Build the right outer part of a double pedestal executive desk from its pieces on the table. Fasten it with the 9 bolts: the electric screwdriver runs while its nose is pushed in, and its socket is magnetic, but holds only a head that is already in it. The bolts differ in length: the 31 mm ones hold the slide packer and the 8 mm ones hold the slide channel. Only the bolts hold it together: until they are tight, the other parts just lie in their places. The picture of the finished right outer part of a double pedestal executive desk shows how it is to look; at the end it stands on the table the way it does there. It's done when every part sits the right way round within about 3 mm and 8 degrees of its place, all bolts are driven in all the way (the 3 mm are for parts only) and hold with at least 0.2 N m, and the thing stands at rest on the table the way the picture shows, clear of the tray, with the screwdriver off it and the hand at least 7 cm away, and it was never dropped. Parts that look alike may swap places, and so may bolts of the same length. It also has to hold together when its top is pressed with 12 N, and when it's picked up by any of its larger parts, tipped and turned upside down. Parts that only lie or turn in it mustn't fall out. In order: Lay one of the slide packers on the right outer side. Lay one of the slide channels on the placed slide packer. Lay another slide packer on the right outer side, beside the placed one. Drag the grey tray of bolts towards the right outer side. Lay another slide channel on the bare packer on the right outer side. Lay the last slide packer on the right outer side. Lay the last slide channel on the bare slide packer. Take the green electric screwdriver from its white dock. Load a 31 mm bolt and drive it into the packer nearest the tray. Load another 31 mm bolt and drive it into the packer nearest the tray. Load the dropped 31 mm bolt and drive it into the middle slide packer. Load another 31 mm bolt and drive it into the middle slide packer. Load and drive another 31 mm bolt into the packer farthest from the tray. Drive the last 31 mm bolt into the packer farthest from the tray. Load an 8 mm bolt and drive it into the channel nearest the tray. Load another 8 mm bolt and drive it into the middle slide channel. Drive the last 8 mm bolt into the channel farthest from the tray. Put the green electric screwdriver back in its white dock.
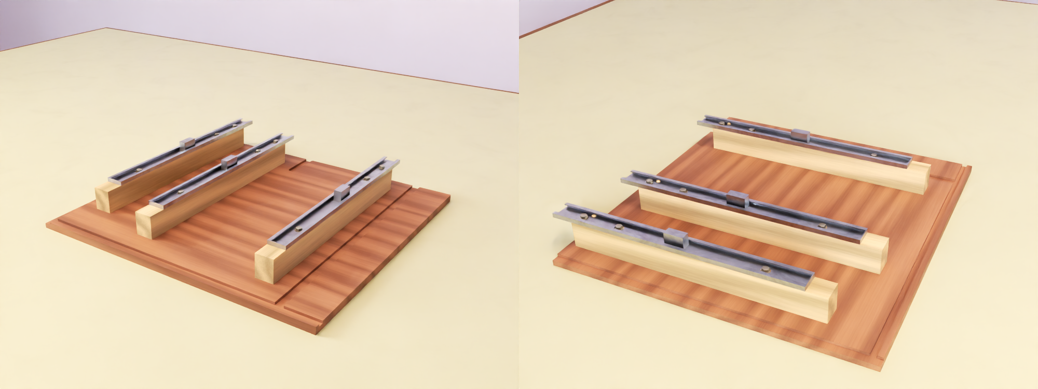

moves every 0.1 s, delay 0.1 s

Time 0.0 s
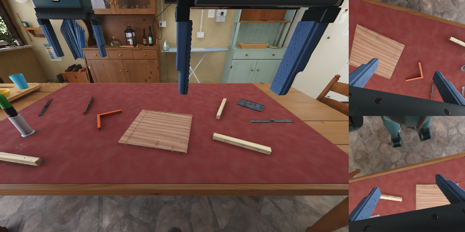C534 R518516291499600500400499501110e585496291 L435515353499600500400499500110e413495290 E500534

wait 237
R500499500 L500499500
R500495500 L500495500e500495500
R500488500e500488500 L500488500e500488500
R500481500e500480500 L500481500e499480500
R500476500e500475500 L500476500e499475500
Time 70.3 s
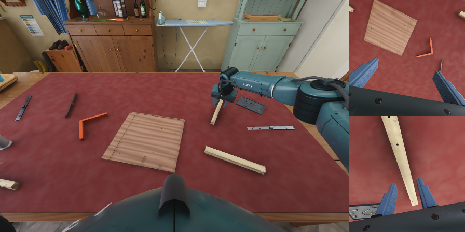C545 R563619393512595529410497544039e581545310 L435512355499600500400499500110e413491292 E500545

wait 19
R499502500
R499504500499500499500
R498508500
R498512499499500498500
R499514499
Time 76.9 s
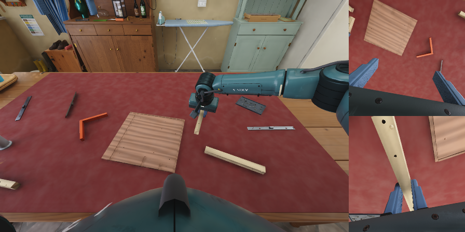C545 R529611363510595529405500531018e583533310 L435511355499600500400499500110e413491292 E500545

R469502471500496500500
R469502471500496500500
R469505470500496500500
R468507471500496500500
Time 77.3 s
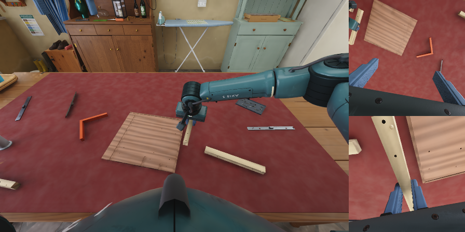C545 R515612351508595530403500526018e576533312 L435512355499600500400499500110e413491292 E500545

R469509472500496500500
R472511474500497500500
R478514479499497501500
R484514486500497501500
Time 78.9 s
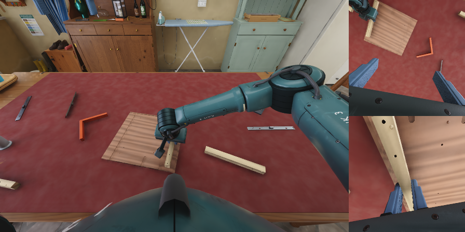C545 R498622336505595531402500519018e564539314 L435512355499600500400499500110e413491292 E500545

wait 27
R500502499499501499500
R499505498
R499505499
R500503500
hold
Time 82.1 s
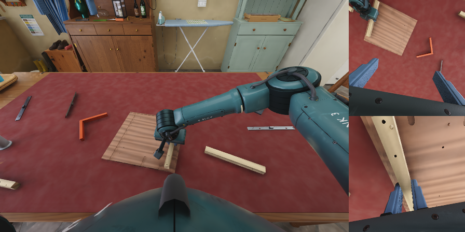C545 R498624336507595530402501520018e563540314 L435512355499600500400499500110e413491292 E500545

hold
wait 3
R500501500
R500503500
R500504500
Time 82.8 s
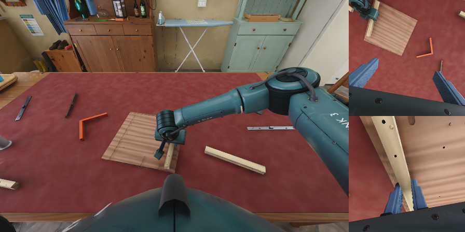C545 R498625336507595530402501520018e563541314 L435512355499600500400499500110e413491292 E500545

R500504500
R500505499
R500506499
hold
R500505499
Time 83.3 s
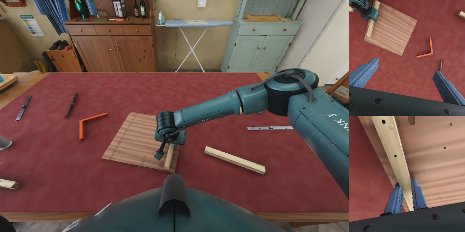C545 R498625336507595530402500520018e563541314 L435512355499600500400499500110e413491292 E500545

hold
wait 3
Re502507499
R500503500
R500502500499500500514
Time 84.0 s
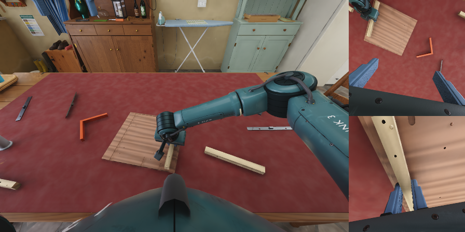C545 R498627336507595531402500520018e563543314 L435513355499600500400499500110e412491292 E500545

R500501500499500500513
hold
hold
hold
hold
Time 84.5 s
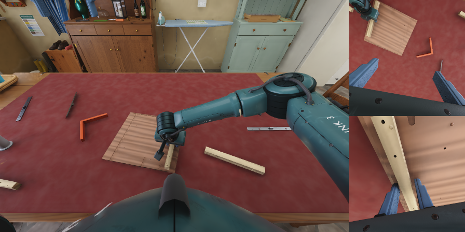C545 R498627336507595530402501520031e563544314 L435513355499600500400499500110e412491292 E500545

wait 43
R500499499
R500496498
R500492498
R501487497500501501500
R505482497500502501500
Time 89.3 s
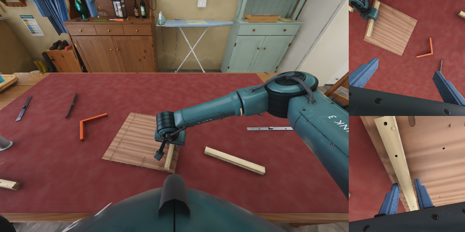C545 R498624335506595530402500520031e564542314 L435513355499600500400499500110e412491292 E500545

R511479499500504501500
R519479501499507502500
R528482504498509503500
R535485507498511504505
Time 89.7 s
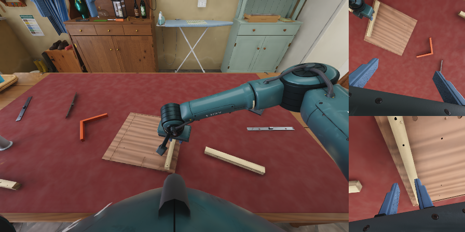C545 R505615335506596528404498528031e574536312 L435513355499600500400499500110e412491292 E500545

R539488509498513504500
R541491510497513504503
R542492510497513504500
R543493510498513503500
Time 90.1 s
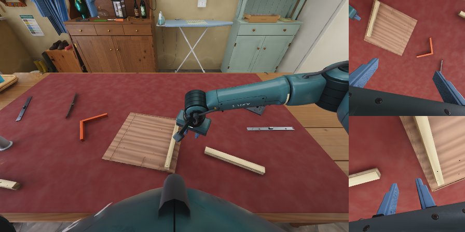C545 R522610339505597524411493546034e591534306 L435513355499600500400499500110e412491292 E500545

R543494510498513503500
R544496510497513503500
R544497509497513503500
R544498509498513503500
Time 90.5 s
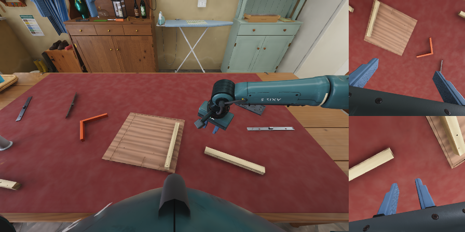C545 R542608343504598519423491563034e605534297 L435513355499600500400499500110e412491292 E500545

R543499510498513502500
R543499510497513502500
R543499510497513502500e516498483
R544500510498513502500
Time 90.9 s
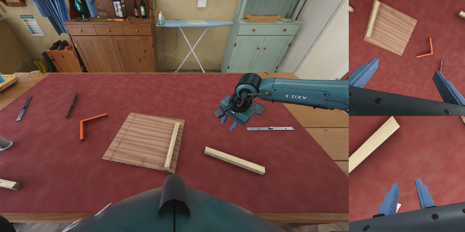C545 R561607347503599515437491577034e614534289 L435512355499600500400499500110e413492292 E500545

R544500510498513502500
R543500510497513502500
R543501510497513502500
R544502511498514501500
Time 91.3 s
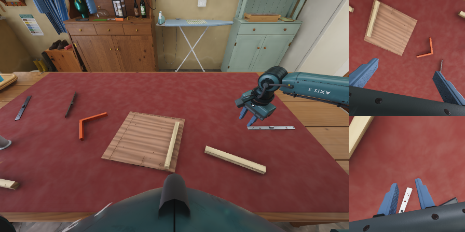C545 R581605352502599510454492589034e619534284 L435511355499600500400499500110e413491292 E500545

R544504510498514501500
R543505509497513501500e501501499
R543505510497513501500
R542507510498513501500
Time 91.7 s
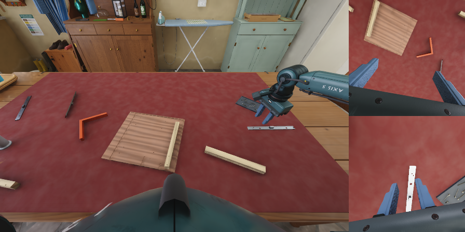C545 R600608356502600505474495597034e619536283 L435512355499600500400499500110e412491292 E500545

R541509510498513501500
R537511509498512500500
R529514507498509500500
R521516505498507500500
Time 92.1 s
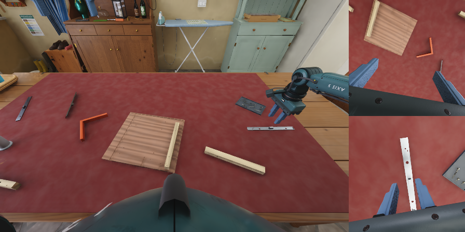C545 R618613360501600501493499600034e616540287 L435512355499600500400499500110e412491292 E500545

R513516503499504500500
R506514502500502500500
R503509501
R501505501
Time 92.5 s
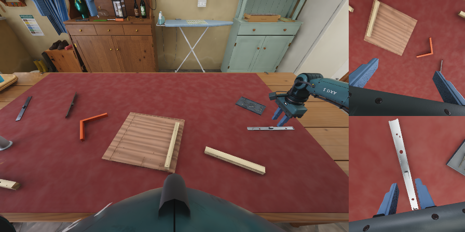C545 R623619361500600500499500600034e613544290 L435512355499600500400499500110e412491292 E500545

R500502500
hold
hold
hold
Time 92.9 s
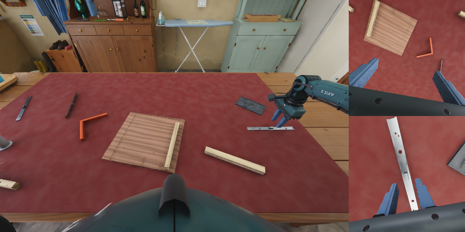C545 R623620361501600500499500600034e613544290 L435512355499600500400499500110e412491292 E500545

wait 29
R500501500
R499504500
R498507500
R497511500
R497514500501500500500
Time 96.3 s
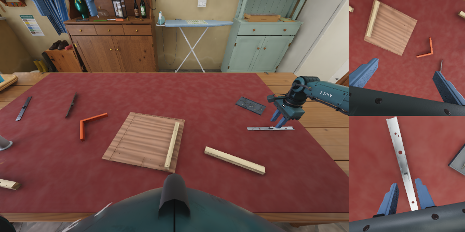C545 R622622361501600500499500600034e612545290 L435512355499600500400499500110e412491292 E500545

R498514500
R499512500
R499508500
R499504500
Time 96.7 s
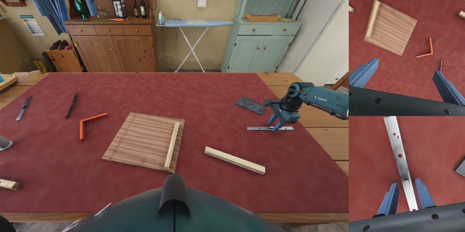C545 R622628361501600501499499600034e611548291 L435512355499600500400499500110e412491292 E500545

R500502500
hold
hold
R500500500500500500466
hold
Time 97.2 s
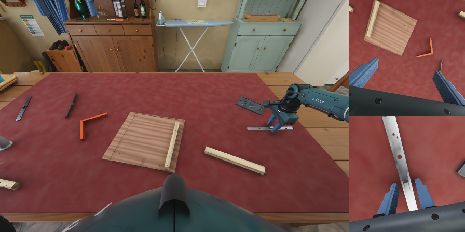C545 R621629361501600501499499600034e611548291 L435512355499600500400499500110e412491292 E500545

hold
hold
hold
hold
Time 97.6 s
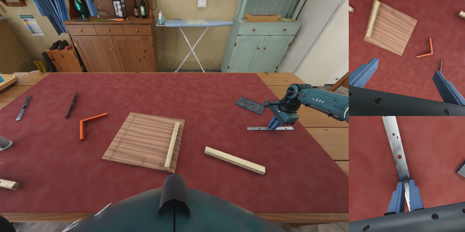C545 R621629361501600501499499600008e611548291 L435512355499600500400499500110e412491292 E500545

hold
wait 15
R500497500
R500493500
R498486499500499500500
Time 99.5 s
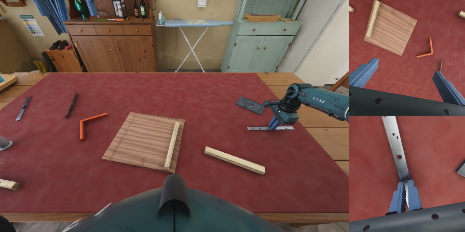C545 R621628361501600501499499600007e612548290 L435512355499600500400499500110e412491292 E500545

R495480498500498500500
R487476497500496500500
R479475495500493500500
R470478493499489500500
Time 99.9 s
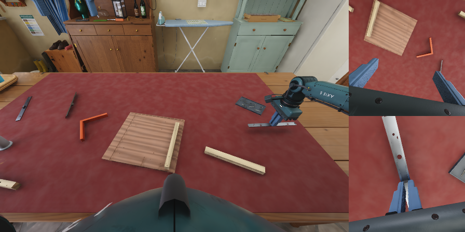C545 R616618359501600501492499600007e616542287 L435512355499600500400499500110e412491292 E500545

R462481491499487500500e505485495
R458485490500486500500 Le502501500
R456487490500486501500e501491499
R456491490499486501500 Le501502500
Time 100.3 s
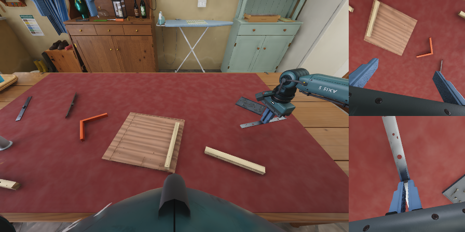C545 R598611355501600501471499596007e617537285 L435512355499600500400499500110e412491292 E500545

R455492490499486500500
R454494489499486500500
R454493490500486501500e492493509
R455496489500486500500
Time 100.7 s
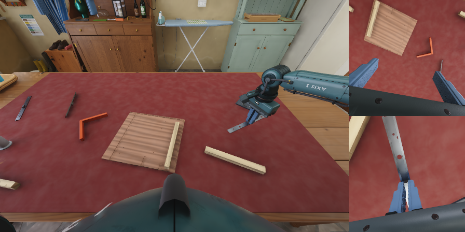C545 R578607351501600501451500587007e615535288 L435512355499600500400499500110e413491292 E500545

R455497489500486500500
R454498489500486501500
R454499489499486501500
R453499489499486500500
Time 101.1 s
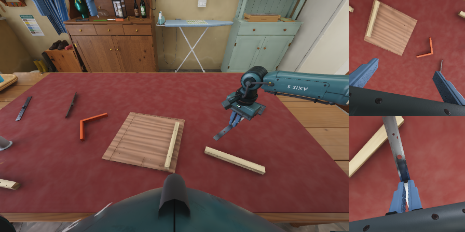C545 R557607346500600500433500575007e609534294 L435512355499600500400499500110e412491292 E500545

R453500489500486500500e478497518
R454501488500486500500 Le501501500
R454501489500486500500
R454502489500486501500e472500517
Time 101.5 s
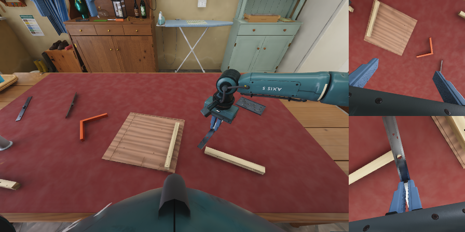C545 R536606341501600500419500558007e598534302 L435512355499600500400499500110e413491292 E500545

R455502490500486501500
R455504489500485500500
R455506489500485500500
R456508489500486501500
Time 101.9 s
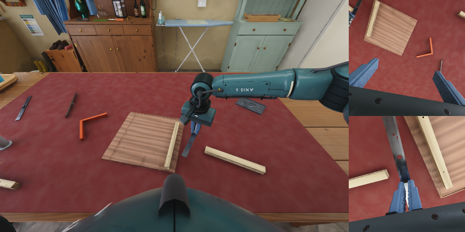C545 R516608336501600500408500538007e584535309 L435512355499600500400499500110e413491292 E500545

R458509489500487501500
R464512491500489500500
R472513494500491500500
R483513496500494500500
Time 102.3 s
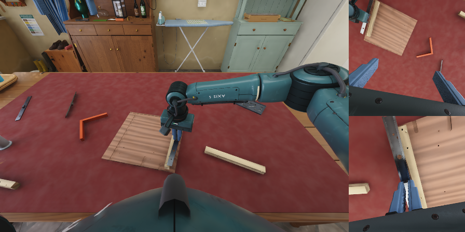C545 R500613332500600500402500522007e570539313 L435512355499600500400499500110e413491292 E500545

R492512498
R497508499
R499504499500500501500
R500502500
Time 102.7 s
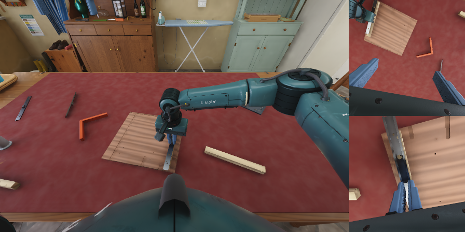C545 R498617332500600500402500520007e568541313 L435512355499600500400499500110e413491292 E500545

hold
hold
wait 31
R499501500
R499503500502499499500
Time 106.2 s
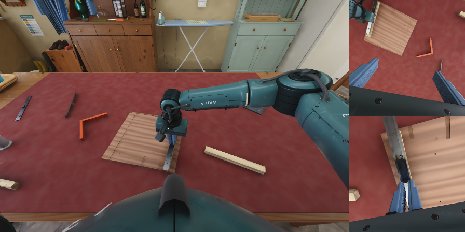C545 R498618332500600500402500520007e568541313 L435512355499600500400499500110e413491292 E500545

R499504500
R499503501501500500500
hold
hold
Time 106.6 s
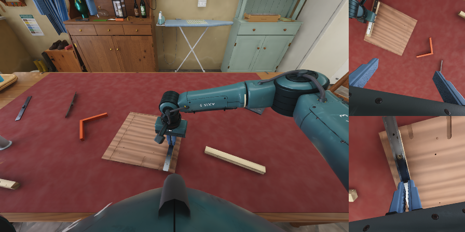C545 R497619332500600502402500519007e567542313 L435512355499600500400499500110e413491292 E500545

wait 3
R500501500
R500502499
R500504499
R500505499
R500505500
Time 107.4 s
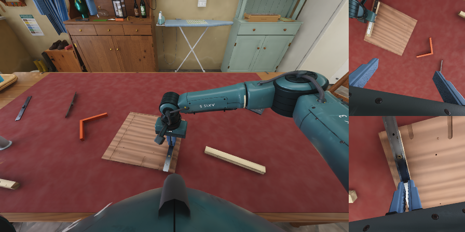C545 R497620332500600502402500519007e567542313 L435512355499600500400499500110e413491292 E500545

R500505500
hold
hold
hold
hold
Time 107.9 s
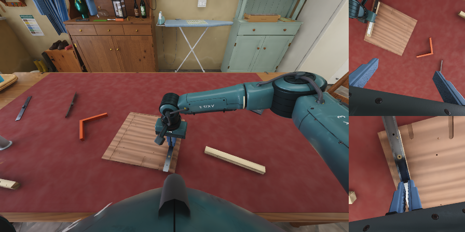C545 R497621332500600502402500519007e567543313 L435512355499600500400499500110e413491292 E500545

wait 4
R500503500
R500502500500500501514
R500501500500500501507
hold
hold
hold
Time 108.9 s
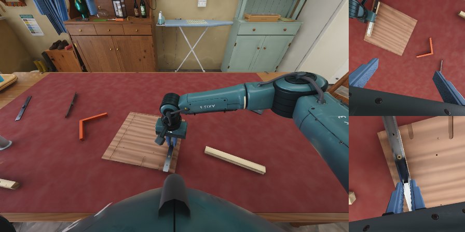C545 R497621332499600502402499519014e567543313 L435512355499600500400499500110e413491292 E500545

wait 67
R500499500
R500496499
R501490499500501500500
R503485499499502500505
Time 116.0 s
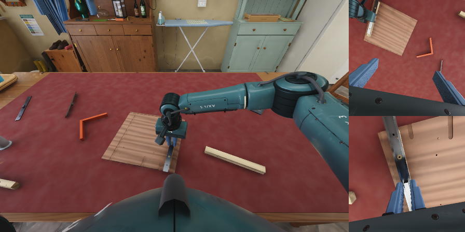C545 R497619332499600502402499520014e568542313 L435512355499600500400499500110e413491292 E500545

R508481498499505500500
R514479497500510500510
R523481494500516500500
R532486492500522500513
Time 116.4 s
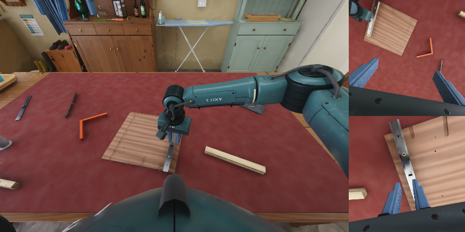C545 R502611331499600502405499531027e575537312 L435512355499600500400499500110e413491292 E500545

R537490491499526500500
R540493490499528500509
R541496490499528500500
R542498490500528500500
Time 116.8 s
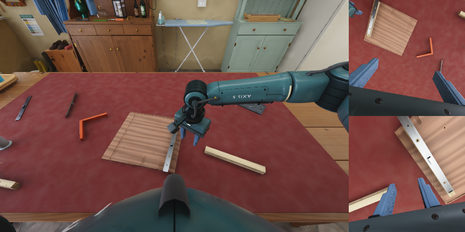C545 R519607326499600501425498566045e592534306 L435512355499600500400499500110e413491292 E500545

R542499489500528500500
R541499489499528500500
R541501489499528500500
R542503489499528500500
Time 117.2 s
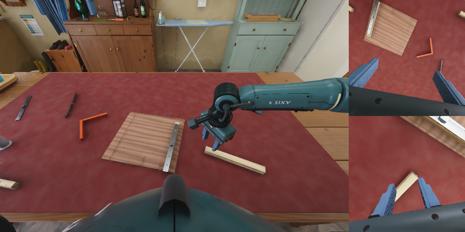C545 R537606322499600501460498591045e609534294 L435512355499600500400499500110e413491292 E500545

R542504489499528499500
R542506489499529499500
R540509489500528500500
R538512491500527500500
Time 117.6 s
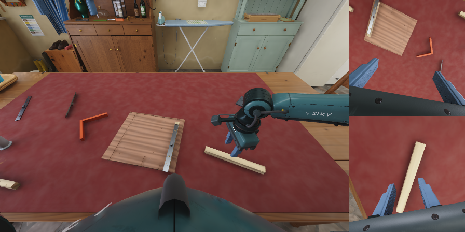C545 R556609317499600501503499600045e622536279 L435512355499600500400499500110e413491292 E500545

R533514493499524500500
R526517494499519500500
R518518496500513499500
R510517498500507499500
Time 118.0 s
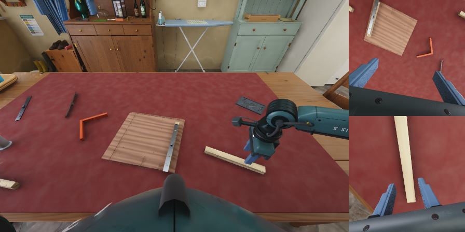C545 R569615313499600500536500593045e627539269 L435512355499600500400499500110e413491292 E500545

R504513499500503500500
R501508500
R501504500
R500502500
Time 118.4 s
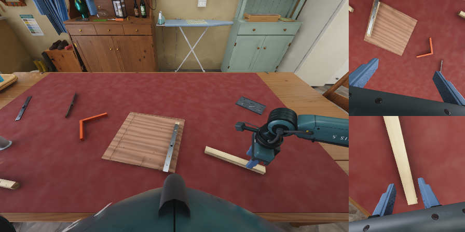C545 R571620313499600501540500592045e627540269 L435512355499600500400499500110e413491292 E500545

hold
hold
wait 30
R500501500
R500504500
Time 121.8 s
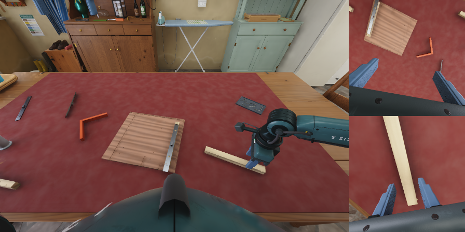C545 R571621313499600501540500592045e627540269 L435512355499600500400499500110e413491292 E500545

R499508500e498499505
R499512500501501499500 Le500500500
R499513501
R499513500500500500500
